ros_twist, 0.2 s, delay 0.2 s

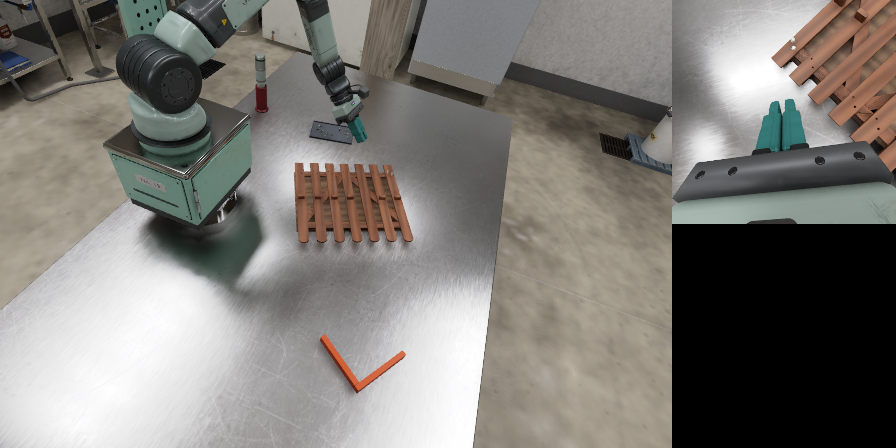R 324 396 85, 61 -7 -79, -11 -99 0, 6. Camera 527 -560 773, -16 64 -75, 92 37 12

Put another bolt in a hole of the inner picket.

twist: {linear: {x: 0.072, y: -0.056, z: 0.003}, angular: {x: -0.13, y: -0.58, z: -0.37}}
gripper: {position: 0.000}
